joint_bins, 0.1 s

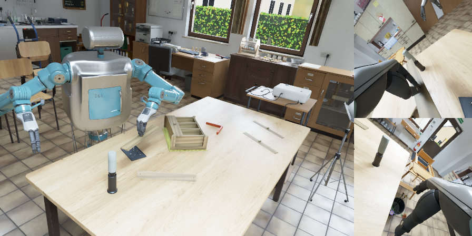R joints -7 59 33 129 61 -84 18, 401 -430 218, 0 0 -100, 100 0 0, 96, tips 15 -12 123, 21 106 124, 4 106 125. L joints 68 33 -59 108 65 -69 7, 496 48 203, 3 -6 -100, -53 85 -6, 0, tips 15 -37 124, 16 -55 125, 6 -45 63. Torso joints 288. Base. Camera 1543 -561 841, -72 57 -40, 58 81 10

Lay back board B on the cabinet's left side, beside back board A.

128 128 127 128 128 128 128 255 128 128 128 128 128 128 128 128 128 128 128 128 128 128 128 128 0 128 128 128 128 128 128 128 128 128 128 125 136 136
